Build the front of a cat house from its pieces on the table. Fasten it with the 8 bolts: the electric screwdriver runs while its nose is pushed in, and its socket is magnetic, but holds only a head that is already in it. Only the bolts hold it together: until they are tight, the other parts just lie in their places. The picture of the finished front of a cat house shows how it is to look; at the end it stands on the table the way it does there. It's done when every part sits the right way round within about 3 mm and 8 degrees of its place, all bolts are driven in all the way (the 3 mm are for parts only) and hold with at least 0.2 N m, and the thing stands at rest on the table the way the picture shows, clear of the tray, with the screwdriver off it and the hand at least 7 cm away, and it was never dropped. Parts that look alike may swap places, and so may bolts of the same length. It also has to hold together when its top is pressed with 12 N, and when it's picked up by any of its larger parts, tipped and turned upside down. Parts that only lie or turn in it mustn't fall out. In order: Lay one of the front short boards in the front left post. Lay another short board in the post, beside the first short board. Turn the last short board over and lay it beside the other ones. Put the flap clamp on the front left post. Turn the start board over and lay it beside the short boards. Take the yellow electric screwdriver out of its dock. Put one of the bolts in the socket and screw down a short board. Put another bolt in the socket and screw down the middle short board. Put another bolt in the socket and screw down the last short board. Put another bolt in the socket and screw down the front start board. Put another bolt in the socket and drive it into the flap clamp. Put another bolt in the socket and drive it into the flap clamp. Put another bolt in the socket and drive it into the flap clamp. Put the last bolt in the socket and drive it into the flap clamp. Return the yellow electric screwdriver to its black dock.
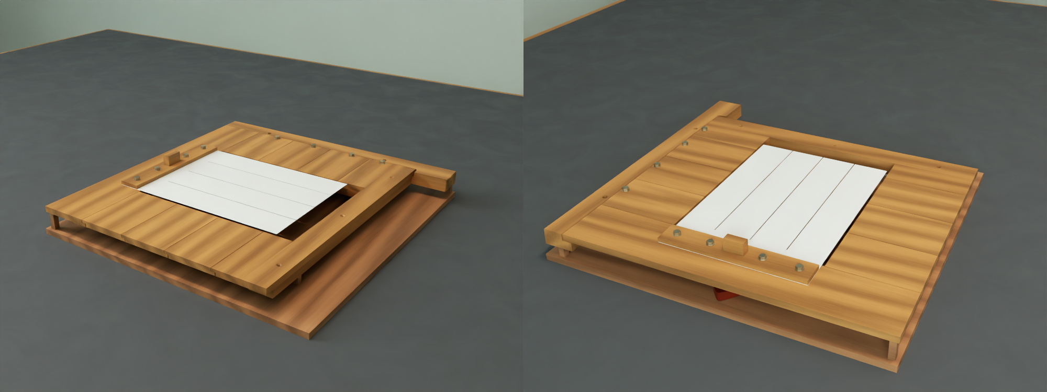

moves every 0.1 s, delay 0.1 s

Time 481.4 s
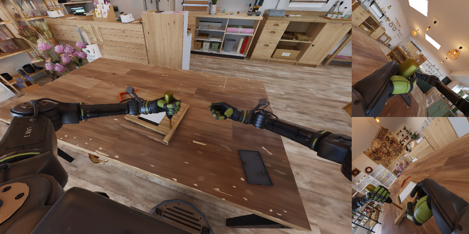C547 R541599350404512475475499597005t517533606i518562608m506544574r490540566l479539560e610564273 L504580334570493429430517430000t536435602i520465572m505467572r491471569l479472567e398564309 E517547

L500502499
L500503499
L500504499t498495498
hold
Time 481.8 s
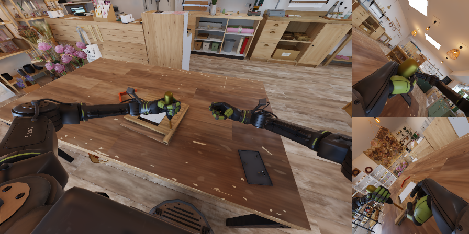C547 R541599350404512475475499597005t517533606i518562608m506544574r490540566l479539560e610564273 L504581334570493429430517430000t537434601i520465572m505467572r491471569l479472567e398565309 E517547

L500503500
hold
hold
hold
